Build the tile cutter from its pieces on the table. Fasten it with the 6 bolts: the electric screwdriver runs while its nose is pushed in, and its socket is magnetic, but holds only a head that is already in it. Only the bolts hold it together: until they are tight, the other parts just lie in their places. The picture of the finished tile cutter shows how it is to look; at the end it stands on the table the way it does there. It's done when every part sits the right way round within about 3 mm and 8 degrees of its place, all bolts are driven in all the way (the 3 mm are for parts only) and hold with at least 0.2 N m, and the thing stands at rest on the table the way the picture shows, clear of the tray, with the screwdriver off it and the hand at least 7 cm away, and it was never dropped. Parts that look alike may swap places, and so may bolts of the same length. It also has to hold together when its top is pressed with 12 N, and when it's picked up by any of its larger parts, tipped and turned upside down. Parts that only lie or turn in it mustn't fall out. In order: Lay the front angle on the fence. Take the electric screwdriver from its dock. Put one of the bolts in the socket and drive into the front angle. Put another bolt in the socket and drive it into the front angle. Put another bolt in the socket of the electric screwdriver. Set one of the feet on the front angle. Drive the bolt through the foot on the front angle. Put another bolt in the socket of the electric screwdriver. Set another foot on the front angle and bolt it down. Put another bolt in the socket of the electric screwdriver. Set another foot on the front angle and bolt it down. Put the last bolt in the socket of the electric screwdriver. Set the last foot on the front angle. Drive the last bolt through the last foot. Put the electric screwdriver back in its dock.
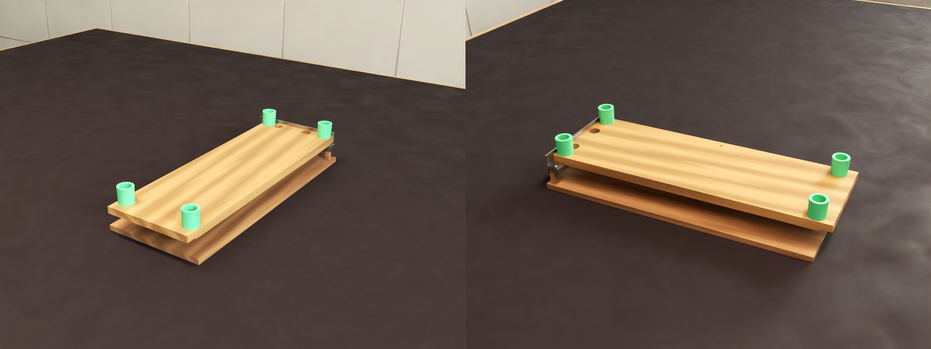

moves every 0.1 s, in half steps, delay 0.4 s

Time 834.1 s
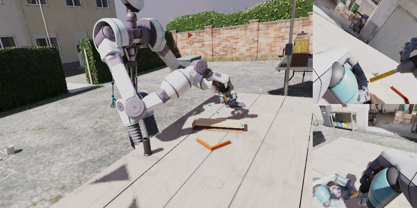C518 R599590572522586547591499458024t523536653i534579653m508582653e462591522 L608619586452539421414498551000t524450633i528434635m509444578e543577730

R503504503
R503506503
R503506505e500498500
R503506505 L499498498
R503506505
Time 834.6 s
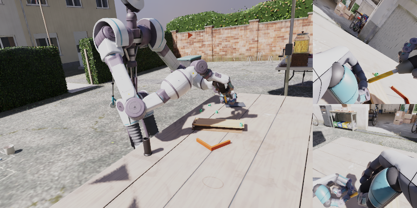C518 R599591573522586547591499458024t523536653i534579653m508582653e462591523 L608619586452539421414498551000t524450633i528434635m509444578e543577730

R500510506
R500508506
R502506507
Li501503498
R501504504 Lt503499499i501502498m500500502
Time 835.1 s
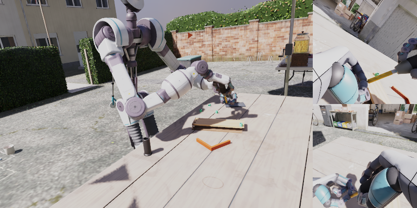C518 R600592573522586547591499458024t523536653i533579653m508582653e462591523 L609619586453539421414498551000t524450633i528434635m509444578e543577730

R497504503 Lt502498500i501504497m500500503
Li501505497m500500502
R497506503 Lt502497500i501506497
R499506502 Lm500500499
R501504502 Lm500500498
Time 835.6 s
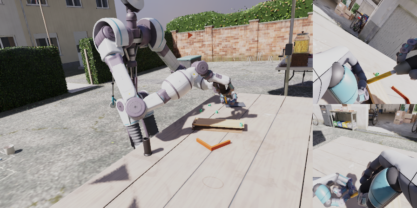C518 R600593574522586546591500458024t523536653i533579653m508582653e462591523 L609619586453539421414498551000t523447631i528433636m509444579e543577730

R501502502
R498496501
R496492499
R496494499
Lt502499500i501504498
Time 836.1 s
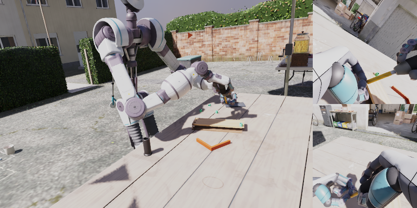C518 R600593573522586547591499458024t523536653i533579653m508582653e462591523 L609619586453539421414498551000t523447632i528433636m509444580e543577730

Lm500500502
Lm500501503
Lm500501504
hold
Lm500500501
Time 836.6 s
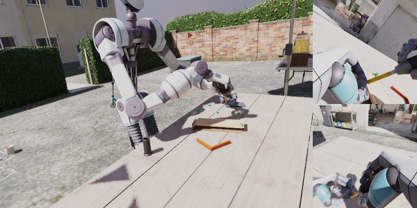C518 R599592573522586547591499458024t523536653i533579653m508582653e462591523 L608619586452539421414498551000t523447632i528433636m509444579e543577730

Lt501499500m500499499
L500500500
L499500502t501500500i500503498m501500500
L501502502m500501501
L501504502m500501502
L501508504
L502512507m500500502
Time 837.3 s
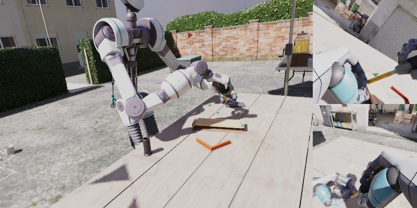C518 R599592573522586547591499458024t523536653i533579653m508582653e462591523 L609619586452539421414498551000t523447632i528433636m509445582e543577730

L504516507
L504516507
L506514508m500500501
L504508507
L501504504m500500501
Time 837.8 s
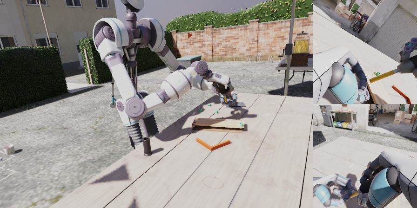C518 R599592573522586547591499458024t523536653i533579653m508582653e462591523 L609621587452539421414498551000t524448632i528434636m509446584e542578729

L499502502e504496501
hold
hold
hold
hold
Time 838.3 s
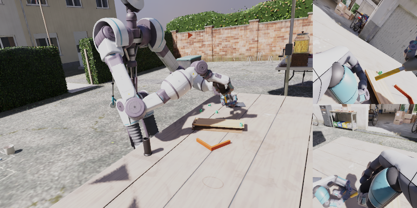C518 R599592573522586547591499458024t523536653i533579653m508582653e462591523 L610623588452538421414498551000t524448632i528434636m509446586e540580728

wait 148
Rt501526491
hold
hold
hold
hold
hold
hold
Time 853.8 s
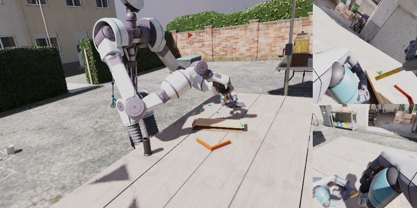C518 R599592573522586547591499458024t523536653i533579653m508582653e462591523 L610623588452539421414498551000t524448632i528434636m509446586e541580729

hold
hold
hold
hold
hold
hold
hold
hold
Rt502526491
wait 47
R495488496 Lt501501500i500500499m500500501
R491476489 Lt500505501i499496500m500500504
R480462474498500501500 Lt500508501i499493500m500500506
R467454460496502501500 L500500500t500501501i500498500m500500506
R458448449494502500500 L506498510t500500501
R449450445491502502500e475476448 L514496525500502500500t500497499i500504499m500500499
R446448440489502503500 L519496530501510496500m500500497
R442448441491502504500 L516498523504520493500t500499499
R444446439491502502500 L512498509505528489500
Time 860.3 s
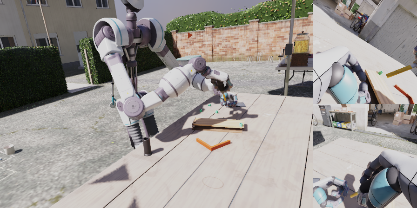C518 R595585568523586545590499457024t523536653i533579653m508582653e460589519 L610623588452539421414498551000t524454633i527429635m509446591e541580729

R447448438491502502500 L502500499505534489500t500501500i500499500m500500501
R451454443491502504500 L496504493507536489500t500503501i499497501m500500503
R455460452491502504500 L498502493508536488500t500502501
R466470464493502502500 L500502494508536488500t500503501i499497501
R478478475495500503500 L498502491508538488500t500501500i500499500
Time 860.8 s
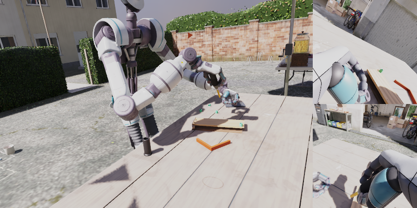C518 R579571551523590537589495455024t523536653i533579653m508582653e449581503 L614623594443544430423502564000t524451632i528433635m509446590e547578725

R490484485 L498502491508538488500t500502500i500498500
L499502489508536488500t501500500i500499500e551482458
R499498498 L496502491508536488500t500502500i499498500
L496500491506536487500t500501500i500499500
L494502490506536487500t500502500i500499500
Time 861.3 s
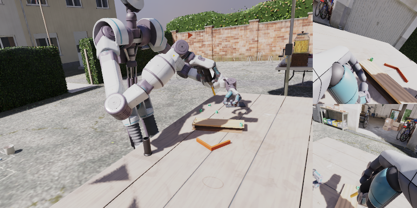C518 R570563541522593531589494454024t523536653i533579653m508582653e444577497 L612624593430553452446504584000t524454633i527429636m509446593e557577717

L494502490504536486500t500501500
L496500491504536486500t500501500i500499500
L494502492502536486500
L494500492500536485500
L492500492499538487500
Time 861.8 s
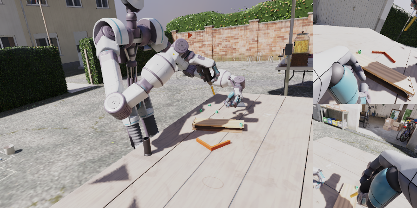C518 R570563540521593531589495454024t523536653i533579653m508582653e444576497 L611626592426564480477504597000t524456633i527427636m509446593e569573705

L492498490497538487500t500501500i500499500
L492500490497536487500
L492500492497536487500
L491500494495536488500
L491498494493536488500
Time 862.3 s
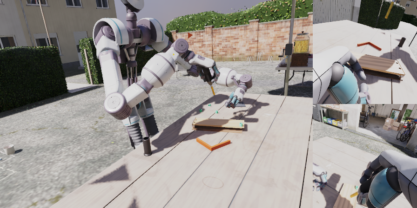C518 R570562540521593530589495454024t523536653i533579653m508582653e444576497 L609626591433574506514505599000t524457633i527427636m509446593e577571690

L491498494493536488500
L491496494493536488500
L489498493492536490500e516486473
L491500495492536490500
L491500495492536490500
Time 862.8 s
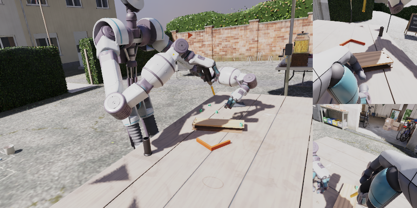C518 R570563540521593531589495454024t523536653i533579653m508582653e444576497 L608627590445581521543506590001t524457633i527426636m509446593e580569682

L489502495492534490500
L491502495492536492500
L491502495489536493500
L491504495489536495500e516480486
L491504495489536495500
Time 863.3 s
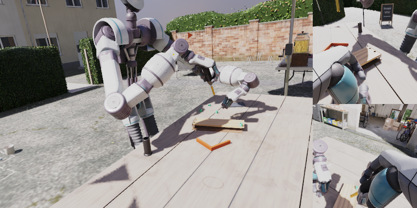C518 R570563540521593531589495454024t523536653i533579653m508582653e444576497 L606627589463588530571506570001t524457633i527426636m509446593e584567675

L493502496489536495500e518476488
L490506497488534497500e519472491
L494504498488534499500
L492506498485536500500e509488488
L490508497485536500500e515480492
